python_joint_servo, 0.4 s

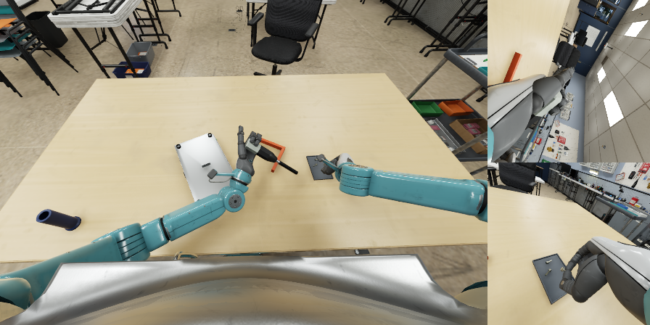R joints 53 63 -90 118 6 -74 138, 451 -318 819, 32 20 -93, 61 -79 4, 0, tips 18 38 106, 19 51 108, 7 45 62. L joints 27 10 -67 82 71 44 105, 481 -59 990, 37 -47 80, -87 12 48, 0, tips 66 -94 80, 22 -43 78, 5 -41 76. Torso joints 326. Base. Head -1 58. Camera 131 -2 1368, 53 -1 -85, -2 -100 0
right.servo_j([0.931, 1.092, -1.565, 2.059, 0.105, -1.296, 2.417])
right.gripper.move(0.000)
right.move_thumb(0.018, 0.038, 0.106)
right.move_index(0.019, 0.051, 0.108)
right.move_middle(0.007, 0.045, 0.062)
left.servo_j([0.465, 0.175, -1.169, 1.430, 1.240, 0.760, 1.831])
left.gripper.move(0.000)
left.move_thumb(0.066, -0.094, 0.080)
left.move_index(0.022, -0.043, 0.078)
left.move_middle(0.005, -0.041, 0.076)
torso.move(0.326)
base.move(0.000, 0.000, 0.000)
head.move(-0.022, 1.007)

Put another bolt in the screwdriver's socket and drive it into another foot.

right.servo_j([0.818, 1.144, -1.613, 2.142, -0.275, -1.209, 2.524])
right.move_thumb(0.019, 0.047, 0.102)
right.move_index(0.021, 0.042, 0.102)
left.servo_j([0.463, 0.174, -1.166, 1.434, 1.245, 0.756, 1.827])
left.move_thumb(0.065, -0.095, 0.080)
left.move_index(0.022, -0.044, 0.073)
left.move_middle(0.005, -0.042, 0.070)
